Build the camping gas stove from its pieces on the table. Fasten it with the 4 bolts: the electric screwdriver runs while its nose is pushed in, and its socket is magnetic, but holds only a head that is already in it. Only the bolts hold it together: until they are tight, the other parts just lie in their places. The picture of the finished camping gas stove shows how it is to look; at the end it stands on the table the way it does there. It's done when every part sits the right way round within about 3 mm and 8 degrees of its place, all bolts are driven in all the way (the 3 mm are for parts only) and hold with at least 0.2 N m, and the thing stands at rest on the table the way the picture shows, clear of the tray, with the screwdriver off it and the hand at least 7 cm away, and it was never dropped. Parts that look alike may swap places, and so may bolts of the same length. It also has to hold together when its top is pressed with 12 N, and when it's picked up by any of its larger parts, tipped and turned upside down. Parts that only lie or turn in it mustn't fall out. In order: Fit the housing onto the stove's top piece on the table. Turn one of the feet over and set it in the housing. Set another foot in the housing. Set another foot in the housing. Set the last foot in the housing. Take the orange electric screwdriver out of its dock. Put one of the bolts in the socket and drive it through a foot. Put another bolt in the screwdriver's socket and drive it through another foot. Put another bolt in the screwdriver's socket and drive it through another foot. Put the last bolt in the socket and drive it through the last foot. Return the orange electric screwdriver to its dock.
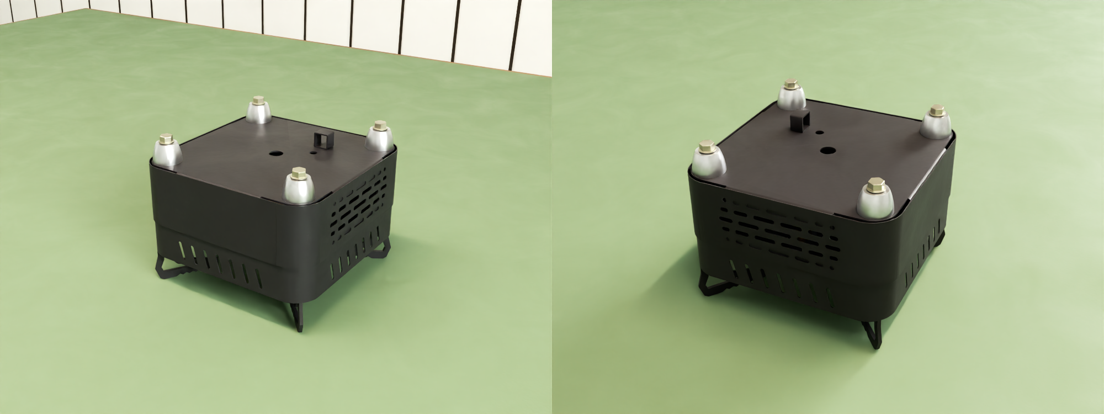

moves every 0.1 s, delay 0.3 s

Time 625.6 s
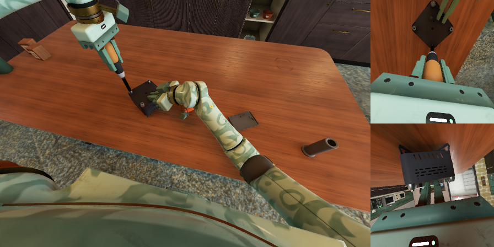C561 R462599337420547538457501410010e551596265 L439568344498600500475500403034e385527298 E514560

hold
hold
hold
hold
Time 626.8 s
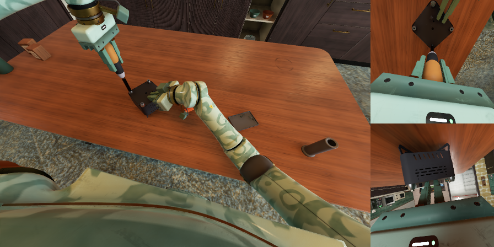C561 R462599337420547539457501410010e551596265 L439568344498600500475500403034e385527298 E514560

Le501517503
hold
hold
L500505501
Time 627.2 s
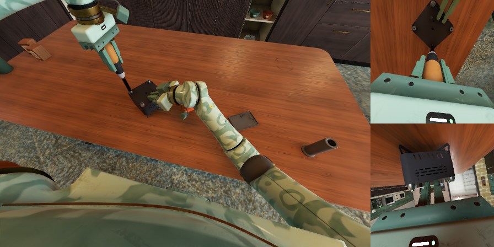C561 R462599337420547539457501410010e551596265 L439568344498600500475500403034e385527298 E514560

hold
hold
hold
hold
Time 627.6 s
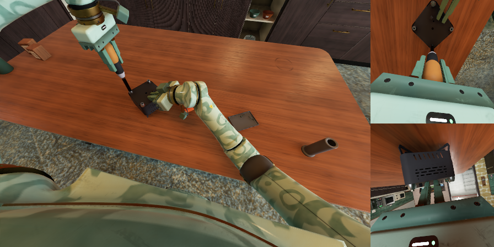C561 R462599337420547539457501410010e551596265 L439568344498600500475500403034e385530299 E514560

hold
hold
hold
hold
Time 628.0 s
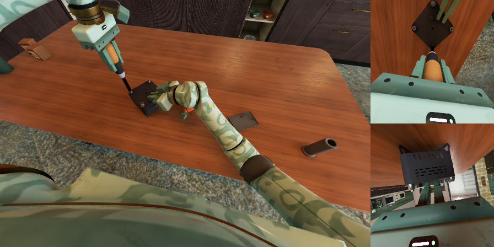C561 R462599337420547539457501410010e551596265 L439568344498600500475500403034e385530299 E514560

hold
hold
hold
hold
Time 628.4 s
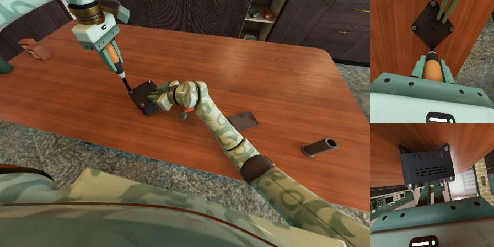C561 R462599337420547539457501410010e551596265 L439568344498600500475500403034e385530299 E514560

hold
hold
hold
hold
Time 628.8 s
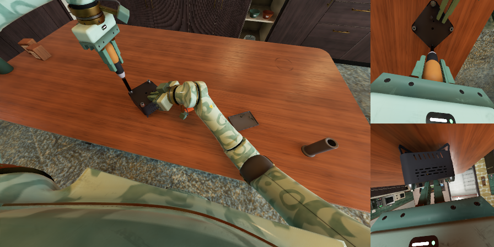C561 R462599337420547539457501410010e551596265 L439568344498600500475500403034e385530299 E514560

hold
hold
hold
hold
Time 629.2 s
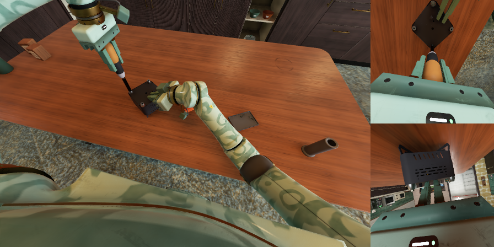C561 R462599337420547539457501410010e551596265 L439568344498600500475500403034e385530299 E514560

hold
hold
hold
hold
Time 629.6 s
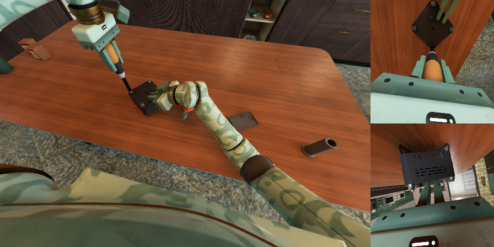C561 R462599337420547539457501410010e551596265 L439568344498600500475500403034e385530299 E514560

hold
hold
hold
hold
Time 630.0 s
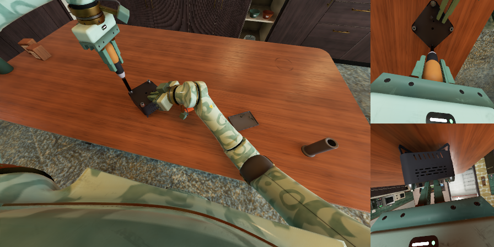C561 R462599337420547539457501410010e551596265 L439568344498600500475500403034e385530299 E514560

hold
hold
hold
hold
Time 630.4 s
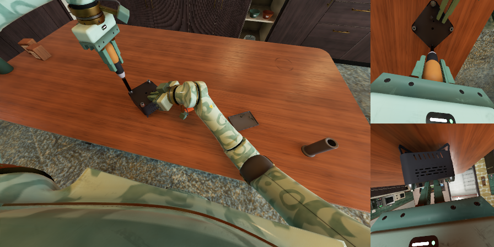C561 R462599337420547539457501410010e551596265 L439568344498600500475500403034e385530299 E514560

hold
hold
hold
hold
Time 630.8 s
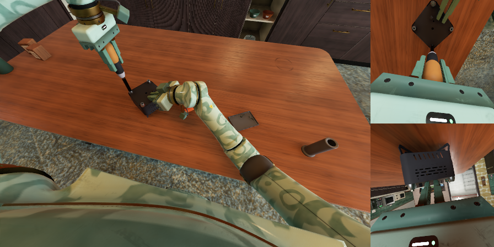C561 R462599337420547539457501410010e551596265 L439568344498600500475500403034e385530299 E514560

hold
hold
hold
hold
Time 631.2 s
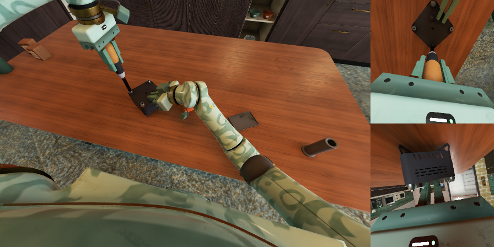C561 R462599337420547539457501410010e551596265 L439568344498600500475500403034e385530299 E514560

hold
hold
hold
hold
